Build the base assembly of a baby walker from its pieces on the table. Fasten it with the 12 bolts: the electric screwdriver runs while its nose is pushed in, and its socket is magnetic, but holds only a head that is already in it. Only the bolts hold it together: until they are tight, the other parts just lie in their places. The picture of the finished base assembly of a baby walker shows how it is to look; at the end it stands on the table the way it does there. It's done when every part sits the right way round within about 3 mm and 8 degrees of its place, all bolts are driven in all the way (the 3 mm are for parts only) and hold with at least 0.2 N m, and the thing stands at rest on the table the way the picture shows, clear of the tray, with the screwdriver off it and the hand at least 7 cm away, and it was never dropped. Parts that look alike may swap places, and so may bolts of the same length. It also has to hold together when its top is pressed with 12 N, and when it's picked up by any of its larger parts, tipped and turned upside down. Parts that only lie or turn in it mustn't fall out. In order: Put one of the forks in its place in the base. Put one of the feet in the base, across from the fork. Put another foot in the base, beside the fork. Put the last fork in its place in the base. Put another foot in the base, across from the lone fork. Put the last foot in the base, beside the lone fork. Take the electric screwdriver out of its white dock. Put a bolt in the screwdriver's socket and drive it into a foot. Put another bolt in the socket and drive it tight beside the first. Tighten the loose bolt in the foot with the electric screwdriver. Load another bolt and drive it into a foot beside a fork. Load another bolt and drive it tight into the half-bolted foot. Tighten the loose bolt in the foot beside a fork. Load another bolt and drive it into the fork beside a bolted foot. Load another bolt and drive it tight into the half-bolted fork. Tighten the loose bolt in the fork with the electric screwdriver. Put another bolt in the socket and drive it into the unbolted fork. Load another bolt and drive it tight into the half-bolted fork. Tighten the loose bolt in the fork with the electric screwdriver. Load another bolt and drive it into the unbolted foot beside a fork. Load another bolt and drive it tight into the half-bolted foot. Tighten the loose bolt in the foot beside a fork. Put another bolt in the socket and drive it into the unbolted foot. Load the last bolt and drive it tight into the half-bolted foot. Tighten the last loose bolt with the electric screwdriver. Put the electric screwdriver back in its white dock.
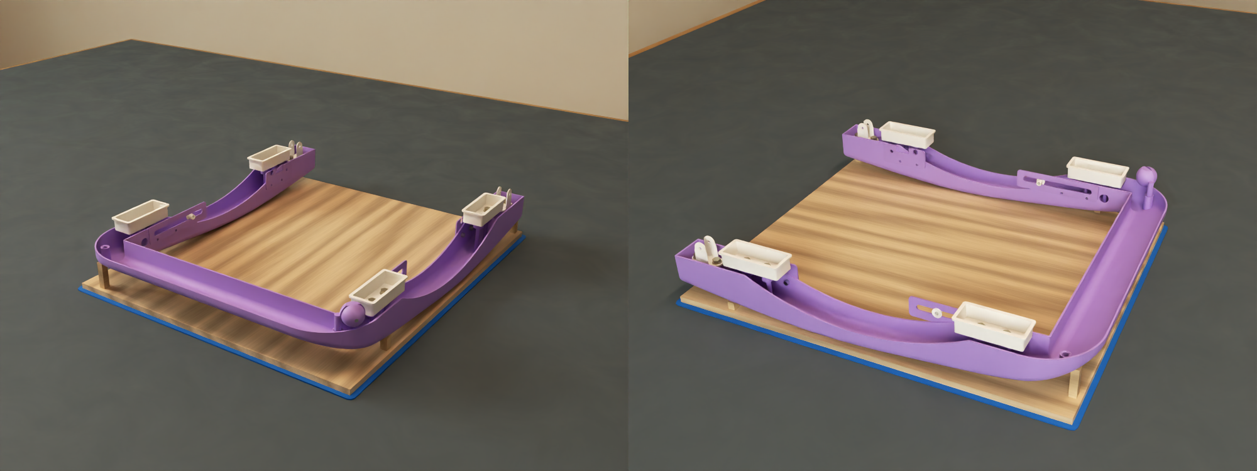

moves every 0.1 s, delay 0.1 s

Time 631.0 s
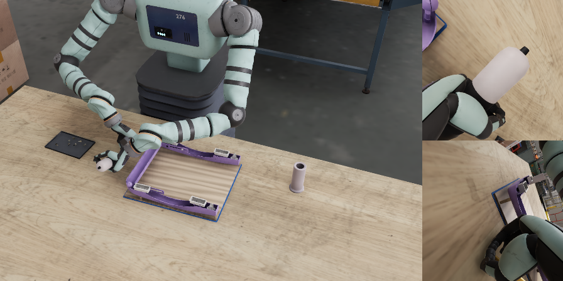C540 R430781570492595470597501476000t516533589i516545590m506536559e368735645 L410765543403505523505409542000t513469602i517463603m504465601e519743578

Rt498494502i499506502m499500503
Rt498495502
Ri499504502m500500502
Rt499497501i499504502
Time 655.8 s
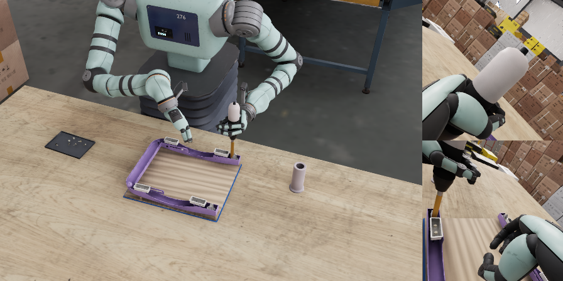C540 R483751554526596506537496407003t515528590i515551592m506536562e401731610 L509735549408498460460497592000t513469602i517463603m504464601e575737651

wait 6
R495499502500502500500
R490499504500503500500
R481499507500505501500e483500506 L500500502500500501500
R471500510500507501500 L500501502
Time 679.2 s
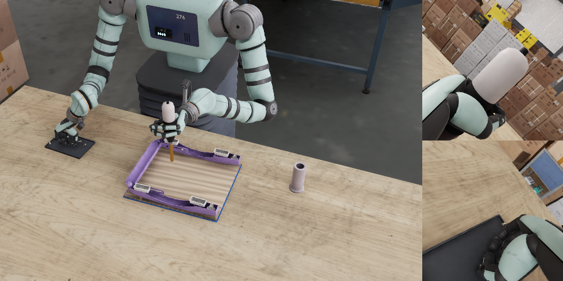C540 R376780580508599494401509510002t515529590i515550592m505536562e393752653 L461714522405499468468496595000t513469602i517463603m504464601e547750595

R500503500
R500502500
hold
hold
Ri500501501
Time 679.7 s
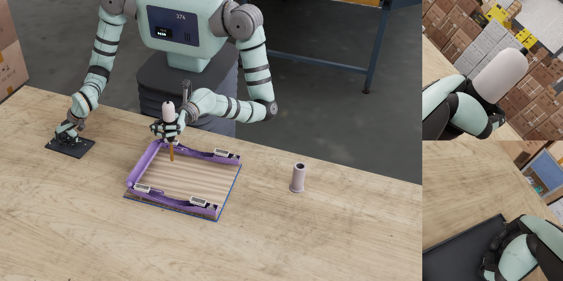C540 R376781580508599494401509510002t515529590i515550591m505536562e393753653 L461714522405499468468497595000t513469602i517463603m504464601e547750595

hold
Ri499502502
hold
hold
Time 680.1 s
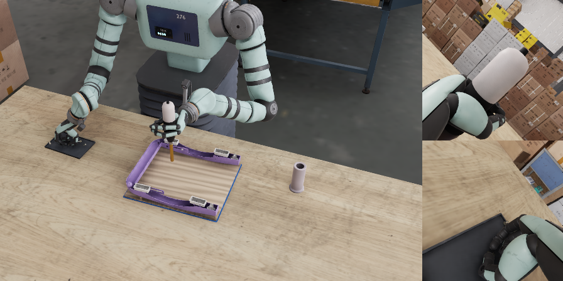C540 R376781580508599494401509510002t515529590i515550591m505536562e393753653 L461714522405499468468496595000t513469602i517463603m504464601e547750595

R501501501
Ri499502502
R501501501500499500500t500503500i500498501
Rt500505500i500496501
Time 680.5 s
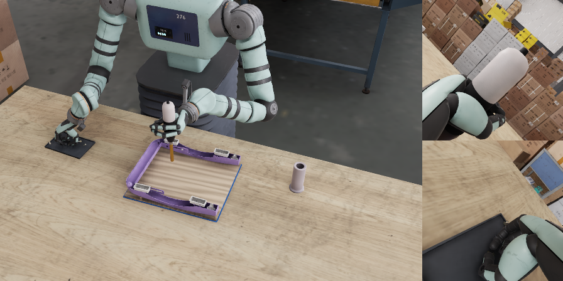C540 R376781580508600494401508510002t515529590i515550591m505536562e393753653 L461714522405499468468496595000t513469602i517463603m504464601e547750595

hold
Rt500504500i500496501
Rt500503500i500496500
Rt500503500
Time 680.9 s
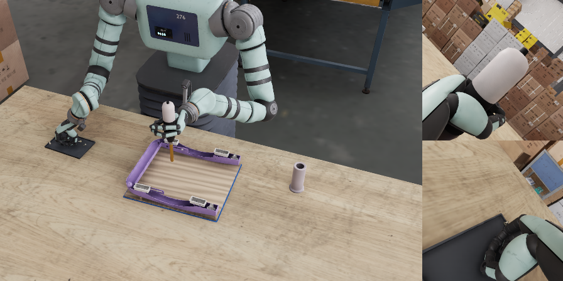C540 R376781580508600494401508510000t515534590i516545591m505536562e393753653 L461714522405499468468496595000t513469602i517463603m504464601e547750595

Rt500500499i500499499
Rt500502498i500498499m500500498
Rm500500497
hold
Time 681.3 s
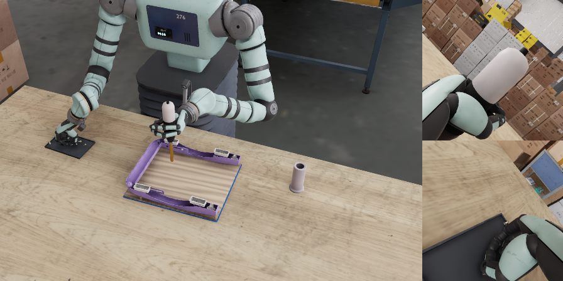C540 R376781580508600494401508510000t515534590i516545591m505536561e393753653 L461714522405499468468496595000t513469602i517463603m504464601e547750595

Ri500497499m500500497
hold
Rm500500497
hold
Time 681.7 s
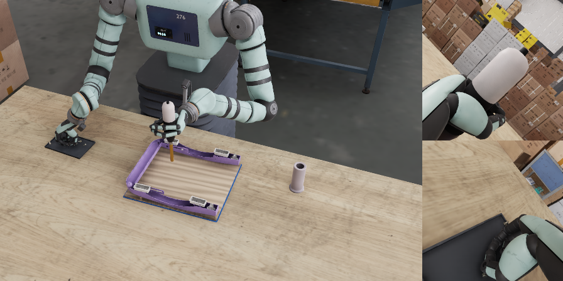C540 R376781580508600494401508510000t515534590i516545591m505537558e393753653 L461714522405499468468496595000t513469602i517463603m504464601e547750595

Rm500500498
Rm500501498
hold
R500500501
hold
R500499501
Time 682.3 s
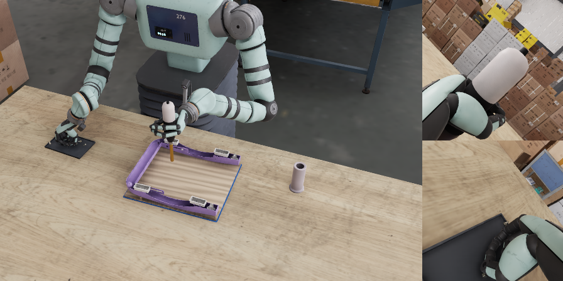C540 R376781580508600494401508509000t515534590i516545591m505538555e393753653 L461714522405499468468496595000t513469602i517463603m504464601e547750595

hold
R500498501
R501497501
R501495501
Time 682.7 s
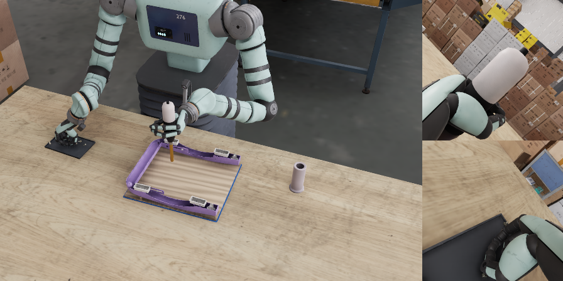C540 R376781580508599494401509510000t515534590i516545591m505538555e393753653 L461714522405499468468496595000t513469602i517463603m504464601e547750595

R500494501
R500495501
R500496501
R500497501
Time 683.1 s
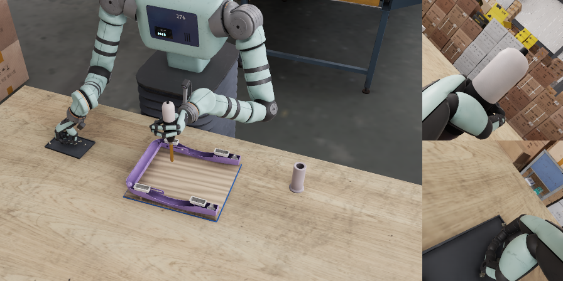C540 R376779580508599494401509509000t515534590i516545591m505538555e394753653 L461714522405499468468496595000t513469602i517463603m504464601e547750595

hold
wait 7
Rt501506497i501495497
R500498501t502510494i502491494
Rt502511494i502490494m500500499
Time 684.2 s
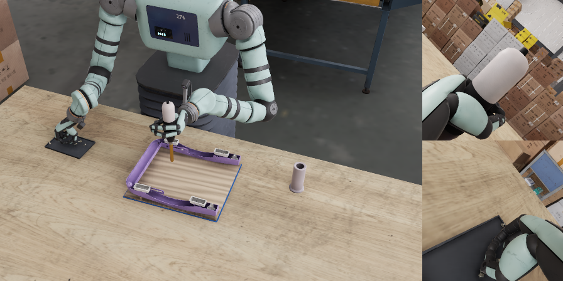C540 R376779580508600494401509509000t515534590i516545591m505538555e394753653 L461714522405499468468496595000t513469602i517463603m504464601e547750595

R500497501
R500496501i502490493m500500498
R500496501
R501496501i502489493
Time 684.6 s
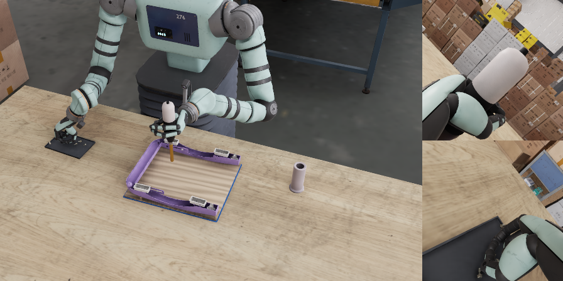C540 R376778580508600494401509510000t515534590i516544591m505538553e394753653 L461714522405499468468496595000t513469602i517463603m504464601e547750595

R501495501e506501498
R500495501
R500496501e507502498
Rt502511493
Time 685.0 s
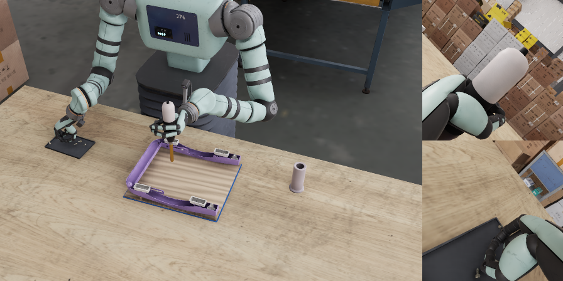C540 R376777580508599494401509509000t515534590i516544591m505538553e396753652 L461714522405499468468496595000t513469602i517463603m504464601e547750595

hold
hold
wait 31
R500498501 L499498501
R500497501 L498499502501501500500
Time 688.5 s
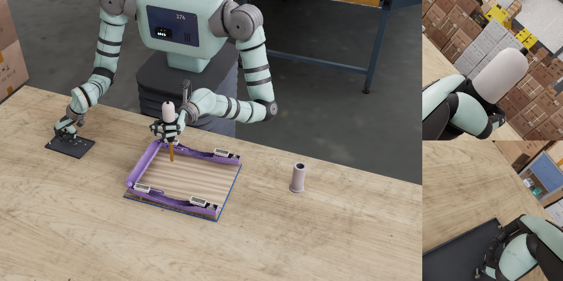C540 R376777580508600494401509509000t515534590i516544591m505538553e398754652 L461714522405499468468496595000t513469602i517463603m504464601e547750595

R501496501499497500500 L494500502504502500500
R503495500499494501500 L491501501506503499500
R505495499500491501500 L486501501508504499500
R507496498500487501500 L483502501510504499500
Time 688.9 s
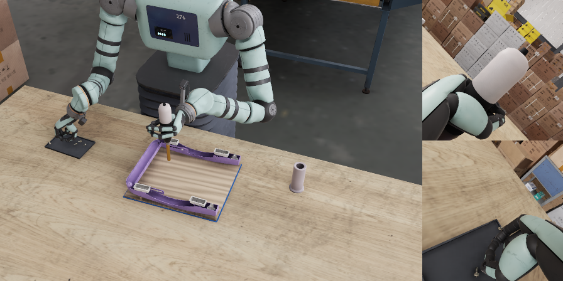C540 R377775579508600494400508503000t515534590i516544591m505538553e397754653 L458716522404501471471490595000t513469602i517463603m504464601e546750593

R508496498500484501500 L481503501511504499500
R509496498500482500500 L480503500511505499500e488494484
R509496498499482500500 L480504501511505499500
R509496497499482501500e475490506 L481507501511505499500
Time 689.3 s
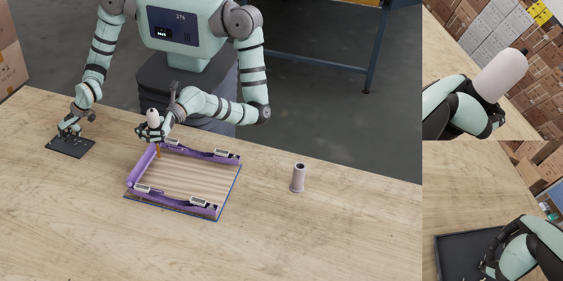C540 R380774578507600496403506478000t515534590i516544591m505538553e390752655 L449718521403505478478475594000t513469602i517463603m504464601e541748587

R509496498500482501500 L481509502511505499500
R509496498500482500500 L481511501511504499500e489495489
R510496497499482500500i502489492 L482512501512504499500
R510496497499482501500 L482513501512505499500
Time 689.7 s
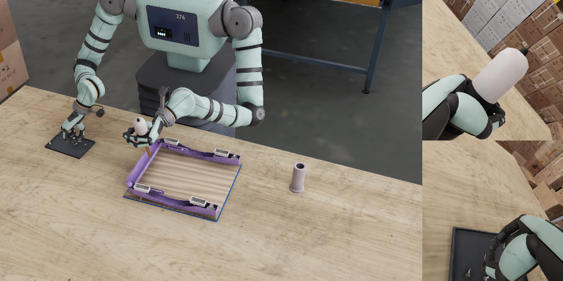C540 R385773576506600498414504449000t515534590i516544591m505538553e378746658 L439725522401508487485457589000t513469602i517463603m504464601e534746582

R509496497499482501500t501511494 L482513501511505500500
R509497497500482501500e480487500 L482512500511504499500i498521486
R510497497500482501500 L481512499511504499500
R510497497499482500500 L481512500511505499500
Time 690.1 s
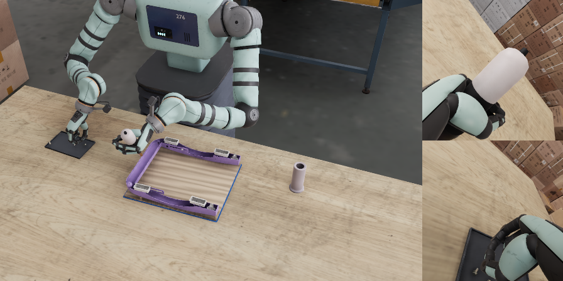C540 R388773575505600499429503430000t515534590i517544591m505538553e372743659 L431730522401510494490444582000t513469602i517463603m504464601e530745579

R509498498499482500500 L481513501511505499500
R509498498500482501500 L481513501511505499500e488491489
R510498497500482501500 L481513501511505499500
R510499497499482500500 L482515500511504499500
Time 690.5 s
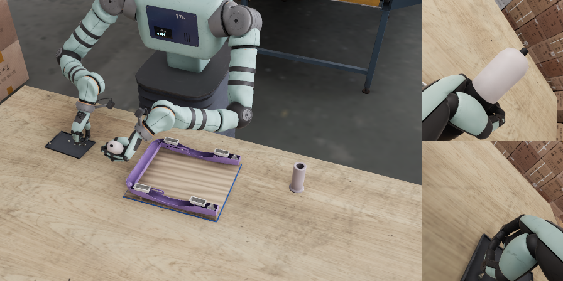C540 R392772573503600500451501413000t515534590i517544591m505538553e366738659 L422737522401510504496430572000t513469602i517463603m504464601e524742575

R510499497499482500500 L483518500511504499500
R510499497500482501500 L482520501511505499500
R509499497500482501500 L481522500511505500500
R509499497499482501500 L482523499511504499500
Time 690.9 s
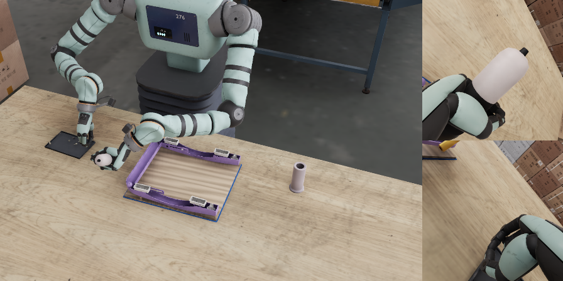C540 R397773572502600500477501403000t515534590i517544591m505538553e362733658 L413747522401508513501419559000t513469602i517463603m504464601e517739572

R510499497499482501500 L483523500510504499500e481488492
R510499498499482501500 L484522503509504499500e484487491
R511498498499482502500 L489519504508503499500
R513498497498482502500 L494515506506502499500
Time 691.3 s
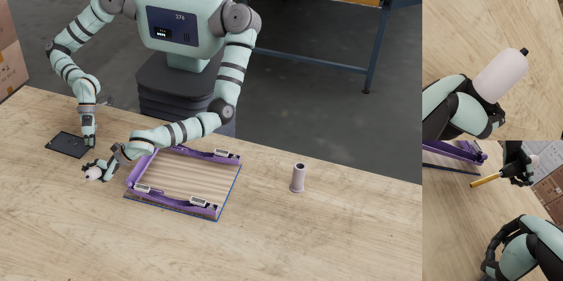C540 R401773570500600499504499400000t515534590i517544591m505538553e359729656 L405758522402506520504411545000t513469602i517463603m504464601e509734570

R513498497498483503500 L498510509503501499500e496499501
R513499497498483503500t502511494 L501505510
R513499496497482503500e496491489 L502502508
R513499496497483503500 L502500505
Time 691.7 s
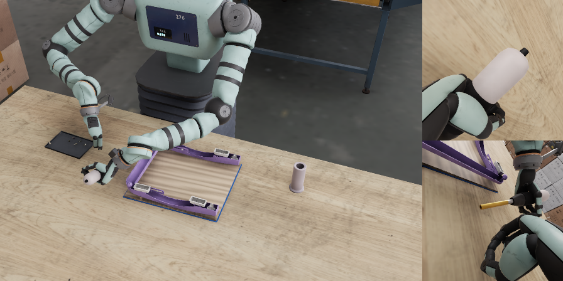C540 R406773568495600495531497405000t515534590i517544591m505538553e357726653 L404763526403505522504409541000t513469602i517463603m504464601e508734570

R513499497497483503500 L502499502
R514499497497482504500
R513499497497482504500
R513500497497483503500
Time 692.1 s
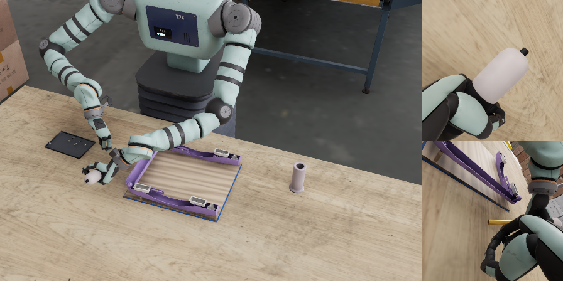C540 R411774566492599489556495417000t515534590i517544591m505538553e356723648 L404763527403505522504409541000t513469602i517463603m504464601e508735571

R513500497497483503500
R513501497497483504500i502489492
R512502497498483504500
R513502497498482503500
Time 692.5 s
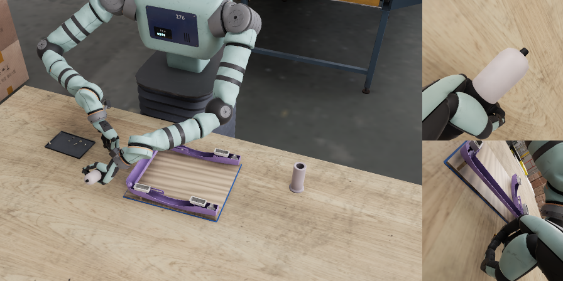C540 R416775564490598482576496435000t515534590i516544591m505538553e356721642 L404763527403505522504409541000t513469602i517463603m504464601e508735571

R513502497497482503500
R513502497497483504500
R512502497497483504500
R512502497498484503500
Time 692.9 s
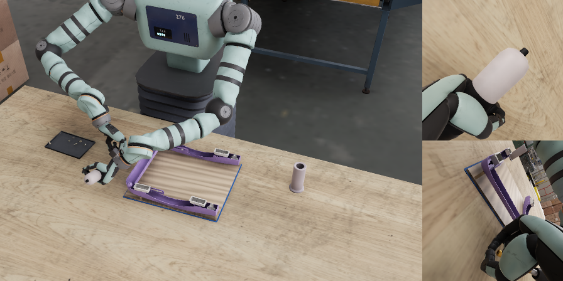C540 R421777562490596475590498457000t515534590i516544591m505538553e357718636 L404763527403505522504409541000t513469602i517463603m504464601e508735571

R510503498498487502500
R508505499498490502500
R506505499499494502500
R503504500500497501500
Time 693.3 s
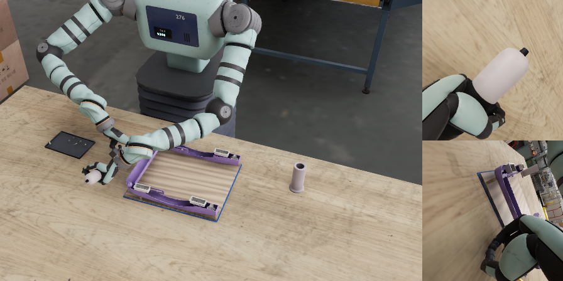C540 R425779561492595471597500475000t515534590i516544591m505538553e359717630 L404763526403505522504409541000t513469602i517463603m504464601e508735571

R501503501
R501502502
R501501501
R501500501
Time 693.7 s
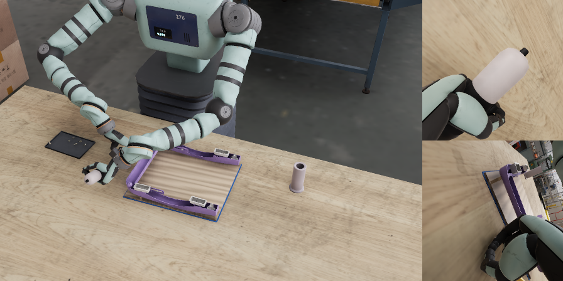C540 R425781561492595471597501477000t515534590i516544591m505538553e360717630 L404763527403505522504409541000t513469602i517463603m504464601e508735571

hold
hold
hold
hold
Rt501510494
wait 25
Ri503489491
hold
hold
hold
L501499503
L502500505
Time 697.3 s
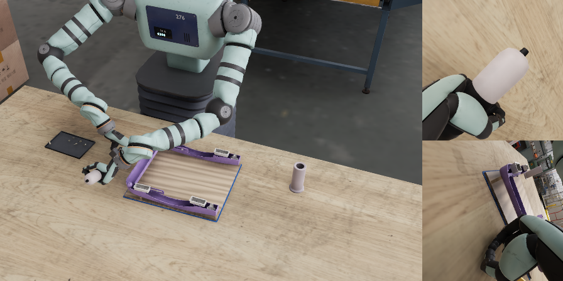C540 R425781561492595471597501476000t515534590i516544591m505538553e361718630 L404763527403505522504409541000t513469602i517463603m504464601e508735571

L503500507
L503500509e506501500
L503501509
L502501507e504498497
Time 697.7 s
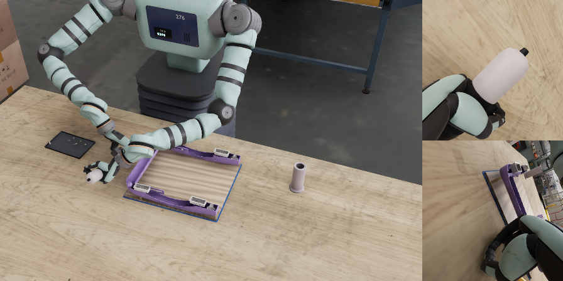C540 R425781561492595471597501476000t515534590i516544591m505538553e361717630 L405764529403505522504409541000t513469602i517463603m504464601e510736572

L502500505500501500500
L502499504
L502498504
L502498504
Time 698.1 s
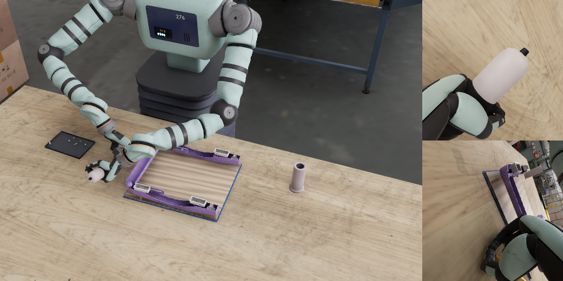C540 R426781561492595471597501476000t515534590i516544591m505538553e361717630 L405765531403505522505409541000t513469602i517463603m504464601e512736571

L502499505
L502499505
L502499506
Rt500510495 L502500507
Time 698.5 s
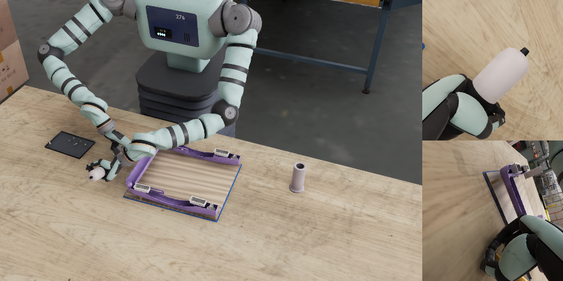C540 R426781561492595471597501476000t516534590i516544591m505538553e360718630 L406765532403505523505409541000t513469602i517463603m504464601e513737572

L502500506
R500499499 L501499505
R500498499
hold
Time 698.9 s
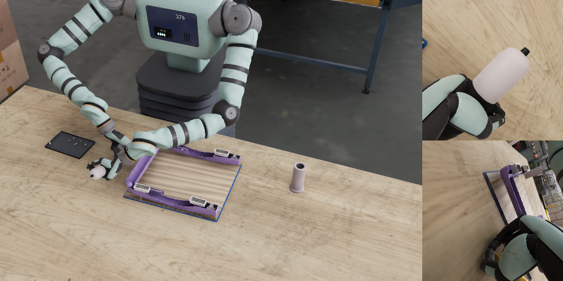C540 R426781561492595471597501476000t516534590i516544591m505538553e360718630 L406765534403505523505409542000t513469602i517463603m504464601e513738572

R500500499 L501499503
R500498499
R500499499t499508495i502490493 L501499501
R500498498t499507496i502491494 L501499500
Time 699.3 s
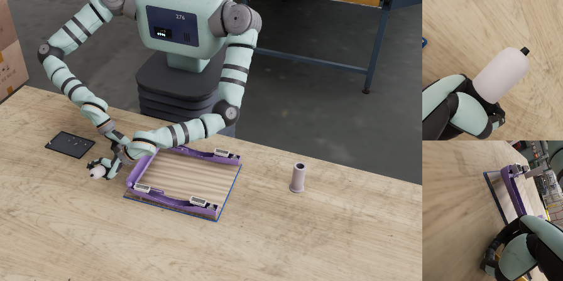C540 R426781561492595471597501476000t516535590i516544590m505538553e360718630 L406765534403506523505409542000t513469602i517463603m504464601e513738572

R501499499t498505497i502493495m500500501 L500498500
R501499499t497502499i501495497 L500498500
Rt497500500i500498499m500500503 L501499500
Rm500499504
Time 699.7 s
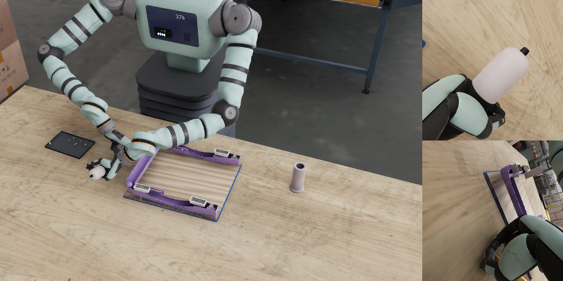C540 R426781561492595471597501476000t517535590i516543590m505537553e361718630 L406765533403505523505409541000t513469602i517463603m504464601e513737572

hold
Rt498501500
Rm500500502
hold
hold
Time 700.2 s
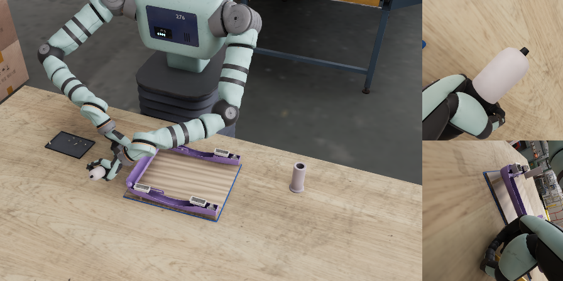C540 R426781561492595471597501476000t516534590i516543590m505536558e361718630 L406765533403505523505409541000t513469602i517463603m504464601e513737572

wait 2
Rt499500500i500499500
Rt500499500i500501500
Rt500498500i500502500
Rt500497500i500502500
Rt500497500i500503500
Rt500496501i499503501
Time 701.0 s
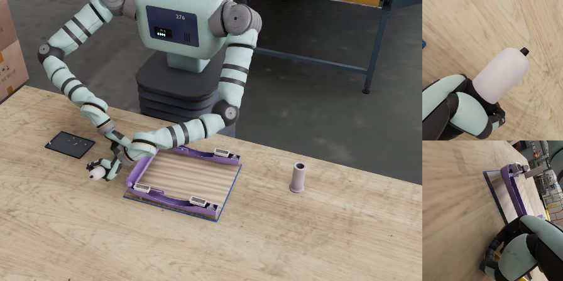C540 R426782561492595471597501476000t516533589i516545590m505536558e361718630 L406765533403505523505409541000t513469602i517463603m504464601e513737572

Rt500496501i499503501
Ri499503501
Rt500497501
hold
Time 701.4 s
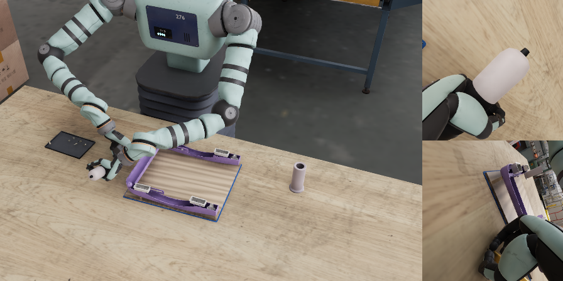C540 R426782561492595471597501476000t516530589i516547590m505537558e361718630 L406765533403505523505409541000t513469602i517463603m504464601e513737572

hold
hold
R500497500
R500496501
R501493502t500499501
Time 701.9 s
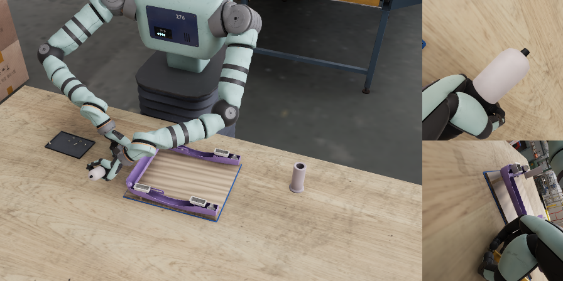C540 R425781561492595471597501476001t516529590i515548590m505537558e361718630 L406765533403505523505409541000t513469602i517463603m504464601e513737572

R502491503t500501500
R502491503t500502500
R502494502m500500501
Rt499500500m500500502
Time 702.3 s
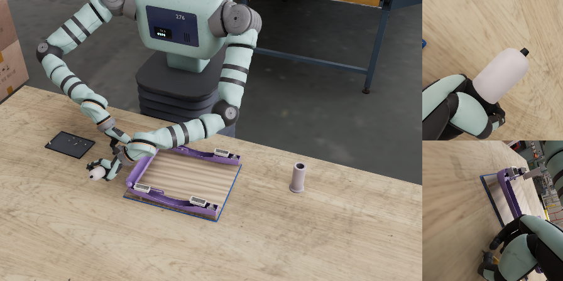C540 R426779562492595471597501476001t516529590i515549591m505537558e360716630 L406765533403505523505409541000t513469602i517463603m504464601e513737572

R501498501i500501501
Rm500500502
Rm500500502
hold
hold
Rm500500501
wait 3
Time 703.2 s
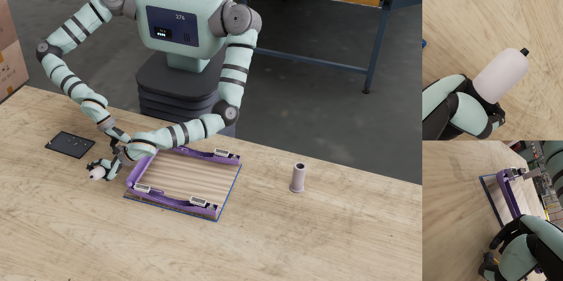C540 R426779562492595471597501476001t515529590i515550592m505536562e359716630 L406765533403505523505409541000t513469602i517463603m504464601e513738572

hold
hold
hold
hold
hold
hold
Lt507482493
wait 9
